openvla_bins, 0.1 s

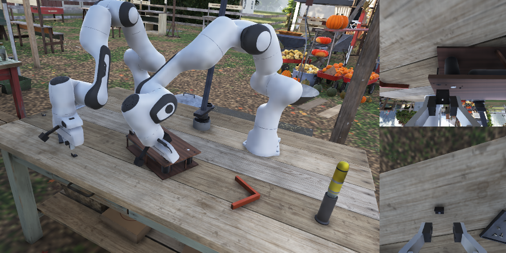R -514 75 1109, -7 90 43, -75 -34 58, 30. L -97 110 1006, 32 67 67, -65 -37 67, 19. Camera 648, 8 -90 -43

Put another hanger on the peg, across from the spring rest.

128 129 128 128 128 128 97 128 128 128 128 128 128 0
